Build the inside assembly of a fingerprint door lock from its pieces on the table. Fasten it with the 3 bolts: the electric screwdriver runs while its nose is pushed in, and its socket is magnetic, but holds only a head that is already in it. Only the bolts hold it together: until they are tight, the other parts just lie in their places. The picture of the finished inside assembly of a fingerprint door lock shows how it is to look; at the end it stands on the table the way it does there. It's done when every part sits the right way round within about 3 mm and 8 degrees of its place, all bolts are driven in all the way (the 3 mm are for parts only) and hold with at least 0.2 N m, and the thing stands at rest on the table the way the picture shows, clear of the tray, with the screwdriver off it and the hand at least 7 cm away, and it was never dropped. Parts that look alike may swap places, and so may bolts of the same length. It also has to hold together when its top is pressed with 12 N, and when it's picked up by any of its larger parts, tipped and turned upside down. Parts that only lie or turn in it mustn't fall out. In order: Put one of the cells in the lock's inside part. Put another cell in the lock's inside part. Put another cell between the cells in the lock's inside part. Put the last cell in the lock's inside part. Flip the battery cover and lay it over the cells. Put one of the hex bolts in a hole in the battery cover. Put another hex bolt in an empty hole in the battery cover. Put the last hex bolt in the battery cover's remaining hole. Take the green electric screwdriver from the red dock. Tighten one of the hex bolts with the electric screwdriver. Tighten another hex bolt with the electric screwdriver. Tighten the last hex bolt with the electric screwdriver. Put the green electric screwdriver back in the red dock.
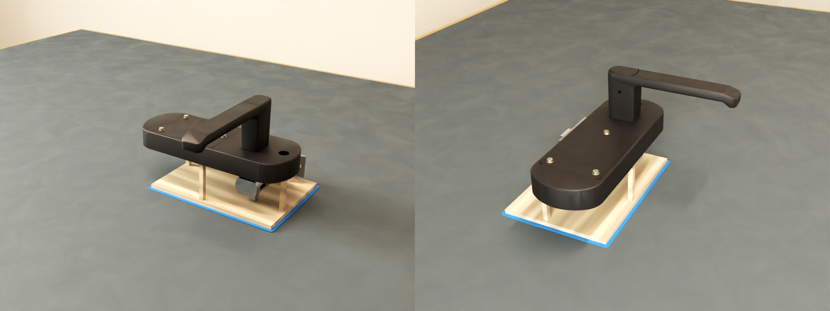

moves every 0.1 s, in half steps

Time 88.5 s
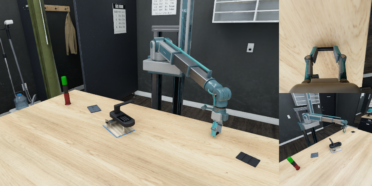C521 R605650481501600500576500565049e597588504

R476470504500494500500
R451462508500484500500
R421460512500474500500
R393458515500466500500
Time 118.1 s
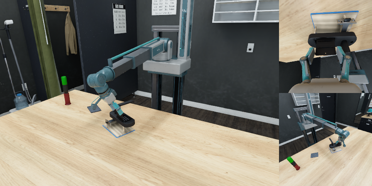C521 R465621495538588529440500580071e455568501

hold
hold
hold
hold
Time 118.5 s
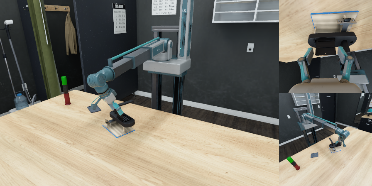C521 R465621495538588529440500580074e455568501

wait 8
R500498500498500502500
R500496500495500507500
R502492500487500518500
R502488502480500527500
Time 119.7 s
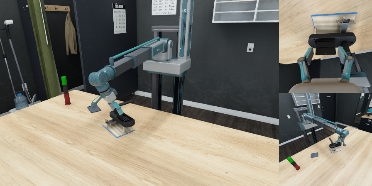C521 R465620495533591525440500580074e457567502

R505482503472500539500
R507480505463500548500
R511480506458500557500
R511482508455500562500
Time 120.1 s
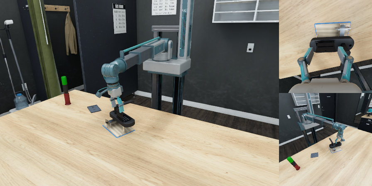C521 R466618495511599508440500580074e470560514

R511484508453500564500
R512488510451500564500
R512494510451500564500
R512498510451500564500
